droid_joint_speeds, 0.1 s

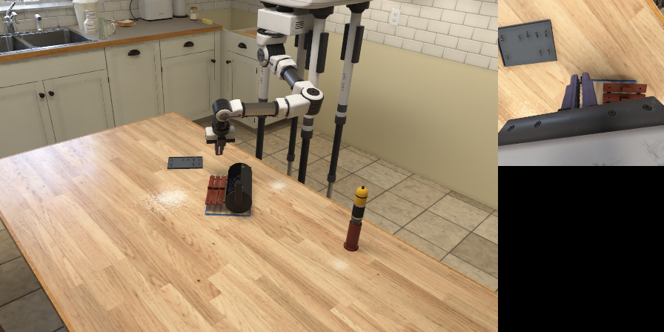R joints -78 75 92 105 85 93 93, 645 138 103, -17 -30 -94, -86 50 0, 6. Torso joints 684. Base. Camera 1571 1298 891, -60 -63 -50, -74 67 4

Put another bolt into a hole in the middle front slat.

[-0.47, 0.21, 0.16, 0.46, 0.52, -0.12, -0.02, 0.97, 0.002, 0.000, 0.000, 0.00]
